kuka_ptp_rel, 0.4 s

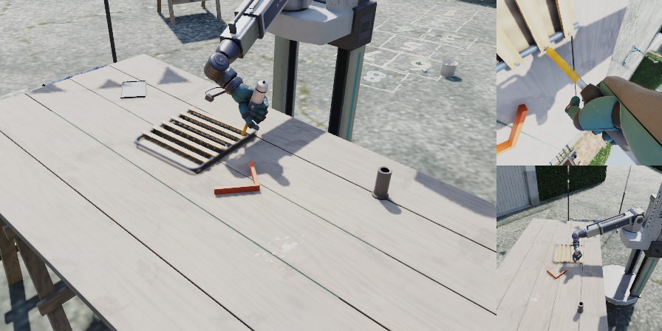R joints -16 72 107 56 -76 157, 586 335 109, 44 81 -38, -85 24 -47, 0, tips 37 65 102, 19 31 74, 6 28 74, -8 26 69, -20 27 69. Torso joints 691. Base. Camera 1573 1208 853, -61 -56 -56, -68 73 1

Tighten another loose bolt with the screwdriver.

PTP_REL {A1 0.03, A2 -0.16, A3 1.0, A4 0.03, A5 0.07, A6 -0.15}
SET_thumb({thumb_x -1.0, thumb_y 0.0, thumb_z -0.4})
SET_index({index_x -1.6, index_y 0.0, index_z 0.0})
